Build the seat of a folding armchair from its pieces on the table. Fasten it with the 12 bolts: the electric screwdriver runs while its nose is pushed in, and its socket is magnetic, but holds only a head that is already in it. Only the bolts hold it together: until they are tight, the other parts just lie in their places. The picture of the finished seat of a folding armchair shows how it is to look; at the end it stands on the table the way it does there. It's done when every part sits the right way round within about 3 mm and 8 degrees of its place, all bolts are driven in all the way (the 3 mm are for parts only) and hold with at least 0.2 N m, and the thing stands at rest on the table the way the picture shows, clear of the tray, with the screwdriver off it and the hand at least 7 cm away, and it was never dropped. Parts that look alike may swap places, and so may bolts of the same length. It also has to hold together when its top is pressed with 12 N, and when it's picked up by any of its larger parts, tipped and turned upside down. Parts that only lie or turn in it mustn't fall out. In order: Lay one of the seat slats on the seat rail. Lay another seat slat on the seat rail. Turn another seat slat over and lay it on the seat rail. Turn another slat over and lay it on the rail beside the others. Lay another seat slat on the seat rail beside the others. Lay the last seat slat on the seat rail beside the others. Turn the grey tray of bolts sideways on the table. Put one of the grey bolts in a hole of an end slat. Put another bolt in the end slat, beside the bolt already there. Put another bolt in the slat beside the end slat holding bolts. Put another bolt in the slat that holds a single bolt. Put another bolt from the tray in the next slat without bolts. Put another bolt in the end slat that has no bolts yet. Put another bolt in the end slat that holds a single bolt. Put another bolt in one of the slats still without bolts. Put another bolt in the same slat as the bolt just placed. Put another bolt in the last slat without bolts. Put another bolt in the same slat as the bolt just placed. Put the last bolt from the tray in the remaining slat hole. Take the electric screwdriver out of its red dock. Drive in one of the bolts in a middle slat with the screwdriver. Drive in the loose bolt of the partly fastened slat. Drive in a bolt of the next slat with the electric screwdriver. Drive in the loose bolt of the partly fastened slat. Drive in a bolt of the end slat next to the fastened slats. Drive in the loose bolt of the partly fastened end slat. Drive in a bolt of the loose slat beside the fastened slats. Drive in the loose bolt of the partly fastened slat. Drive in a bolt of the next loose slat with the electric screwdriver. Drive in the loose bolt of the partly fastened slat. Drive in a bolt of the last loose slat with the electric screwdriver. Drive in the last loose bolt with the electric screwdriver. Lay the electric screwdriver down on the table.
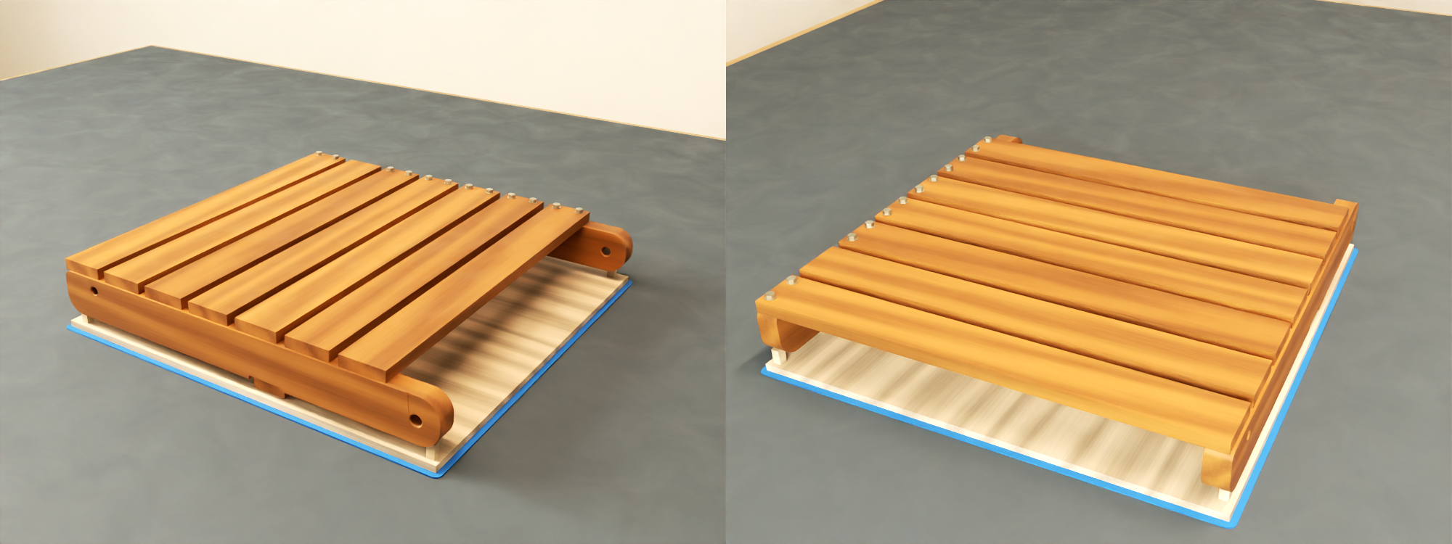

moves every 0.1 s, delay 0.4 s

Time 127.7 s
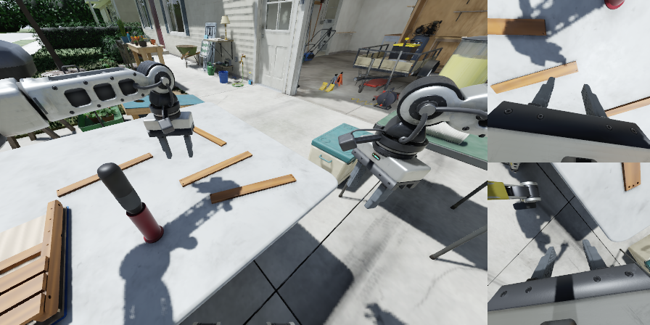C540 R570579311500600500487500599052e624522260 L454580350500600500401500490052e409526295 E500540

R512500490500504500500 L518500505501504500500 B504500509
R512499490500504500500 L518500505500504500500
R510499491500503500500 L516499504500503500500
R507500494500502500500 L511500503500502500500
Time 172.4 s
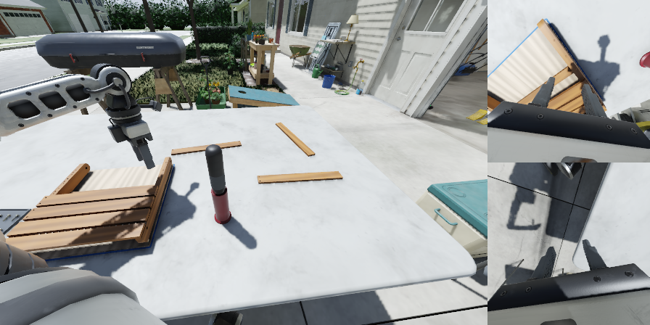C540 R603578265500600500441500581052e627536199 L431580343502599490577492436052e387533291 E524540

L504496514501481502500
L505496514501481502500e508495511
Re500500500 L505496515501481502500
L504497515501481501500e509496510
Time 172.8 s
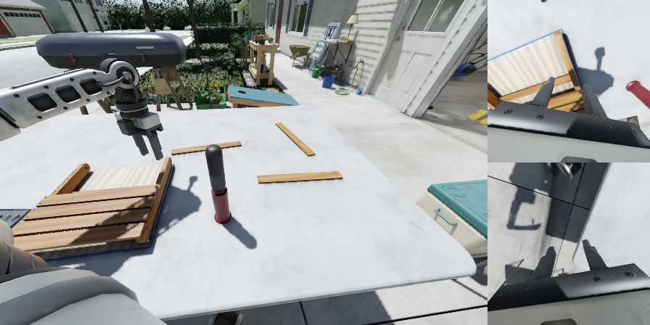C540 R603578265500600500441500581052e627536199 L433578349502600491592495460052e391533296 E524540

L504499515500481501500
L504499514501481501500
L504503513501481502500
L504504514501481502500
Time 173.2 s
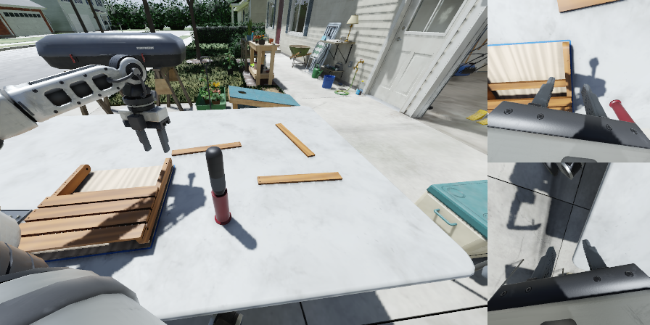C540 R603578265500600500441500581052e627536199 L435577356501600493599498488052e394533301 E524540

L504505514501481501500
L505506513501481501500
L505507513501481501500
L504508513500481501500
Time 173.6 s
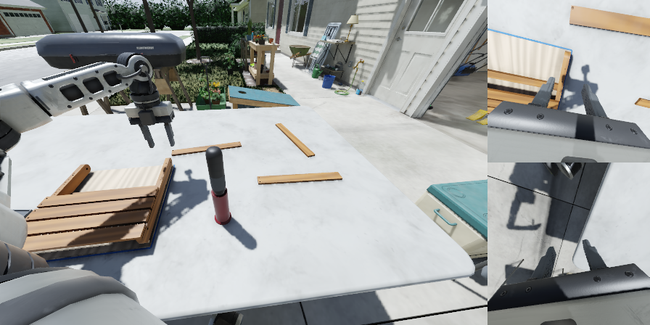C540 R603579265500600500441500581052e627536198 L437578362501600494599500517052e398532305 E524540

L504509513501481501500
L504508513501481501500
L504508513501481501500
L503508514501481501500e510498508
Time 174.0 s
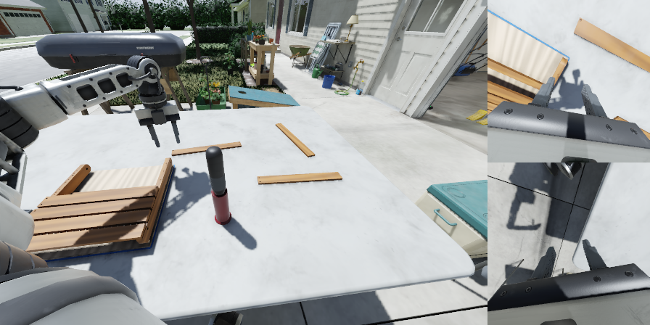C540 R603578265500600500441500581052e627536198 L439580367501600495590501544052e402533309 E524540

Re500503501 L503508514501481501500
L504507513501481501500e511500508
Re500503501 L504508513500481501500
L504506514501481501500
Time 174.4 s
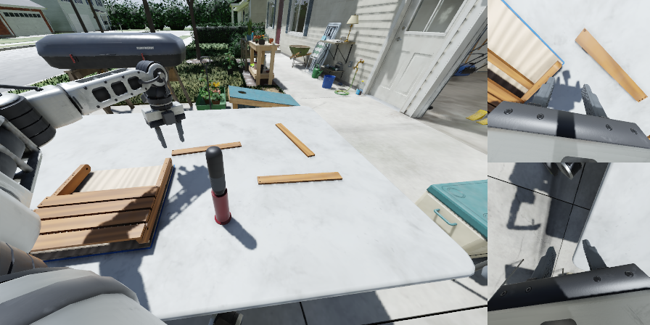C540 R603578265500600500441500581052e627536198 L440584373501600496574502568052e406534312 E524540

L503509513501481501500
L504507513501481500500e512498507
Re500500500 L504508513501481500500
L504508513501481501500e514501508
